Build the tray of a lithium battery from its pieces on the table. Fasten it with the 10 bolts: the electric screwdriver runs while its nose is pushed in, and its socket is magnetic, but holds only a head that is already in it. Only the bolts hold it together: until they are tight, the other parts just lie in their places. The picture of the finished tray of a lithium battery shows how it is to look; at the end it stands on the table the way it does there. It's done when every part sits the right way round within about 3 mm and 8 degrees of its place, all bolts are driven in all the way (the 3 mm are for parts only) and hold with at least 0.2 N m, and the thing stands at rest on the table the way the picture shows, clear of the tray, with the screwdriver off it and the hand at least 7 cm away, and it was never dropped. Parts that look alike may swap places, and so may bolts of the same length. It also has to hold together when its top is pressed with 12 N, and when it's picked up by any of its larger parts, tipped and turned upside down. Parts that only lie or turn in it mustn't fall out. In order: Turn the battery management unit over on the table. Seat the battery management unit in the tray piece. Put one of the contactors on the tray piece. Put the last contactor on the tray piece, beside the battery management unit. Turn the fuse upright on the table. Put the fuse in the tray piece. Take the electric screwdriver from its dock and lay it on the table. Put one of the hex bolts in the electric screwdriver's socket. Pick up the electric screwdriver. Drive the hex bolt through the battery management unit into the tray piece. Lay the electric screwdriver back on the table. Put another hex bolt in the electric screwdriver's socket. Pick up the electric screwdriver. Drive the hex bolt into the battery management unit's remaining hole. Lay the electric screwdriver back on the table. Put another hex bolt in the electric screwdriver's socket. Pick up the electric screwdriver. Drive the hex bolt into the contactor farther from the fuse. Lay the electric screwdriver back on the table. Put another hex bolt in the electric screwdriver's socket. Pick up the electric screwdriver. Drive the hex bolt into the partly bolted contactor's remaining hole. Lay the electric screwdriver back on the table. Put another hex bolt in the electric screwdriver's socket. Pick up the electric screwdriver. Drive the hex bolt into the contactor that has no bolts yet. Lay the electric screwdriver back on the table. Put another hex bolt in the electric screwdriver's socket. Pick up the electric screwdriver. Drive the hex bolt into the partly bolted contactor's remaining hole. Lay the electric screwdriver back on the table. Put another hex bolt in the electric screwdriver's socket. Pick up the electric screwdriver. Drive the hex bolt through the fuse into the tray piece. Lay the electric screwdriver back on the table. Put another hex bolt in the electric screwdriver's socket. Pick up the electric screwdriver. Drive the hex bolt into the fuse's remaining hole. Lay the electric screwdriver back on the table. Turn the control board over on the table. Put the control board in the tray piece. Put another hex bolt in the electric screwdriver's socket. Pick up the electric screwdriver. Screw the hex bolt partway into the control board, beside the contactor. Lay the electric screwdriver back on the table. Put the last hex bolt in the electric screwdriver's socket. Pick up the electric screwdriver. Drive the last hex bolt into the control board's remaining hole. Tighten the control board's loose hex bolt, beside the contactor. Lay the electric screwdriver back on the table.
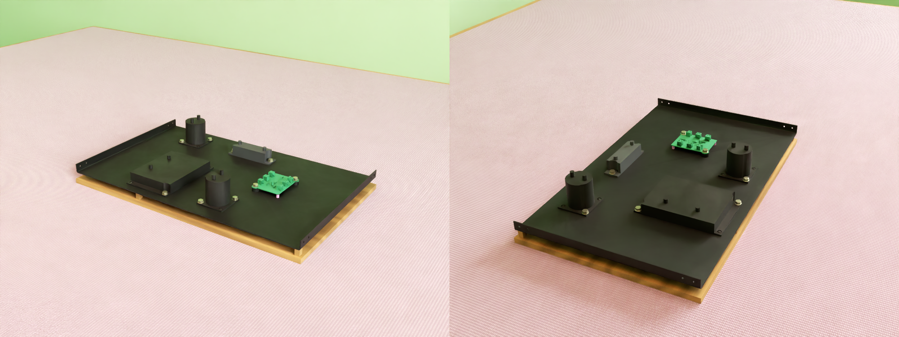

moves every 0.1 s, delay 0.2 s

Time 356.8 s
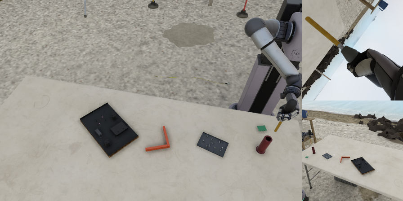C549 R634701396415531457545499411000t514537601i518543603m505538602r491537600e620652487

B499493500
B498483500
B496472500
B495463500
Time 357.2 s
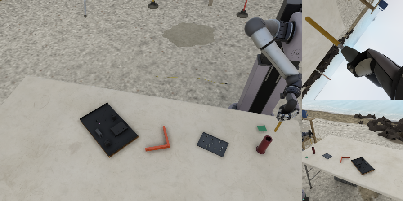C549 R633701396415530457545499411000t513537601i518543603m504537602r491537600e617652488

Rt505523488 B494454500
B493447500
B492441501
Ri498480488r499500500 B492437501
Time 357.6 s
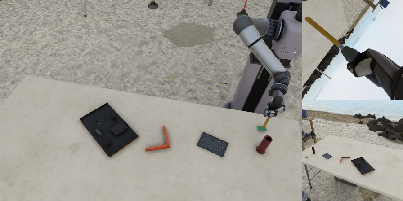C549 R616701403415530457545499411000t513537601i518543603m504537602r491537600e599652495

B491435500
B491435500
B491436501
B492439501
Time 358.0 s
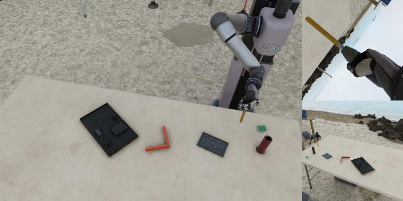C549 R589701413415531456545499411000t513537601i518542603m504537602r490538600e572652505

B493443500
B493449500
B494457500
B496466500
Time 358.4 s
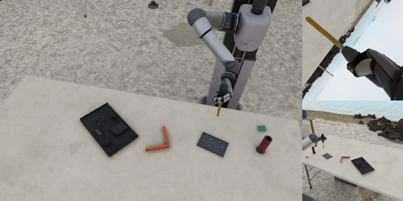C549 R564701422415531456546499411000t513537601i518542603m504537602r490538600e549651514

B497476500
B498486500
hold
hold
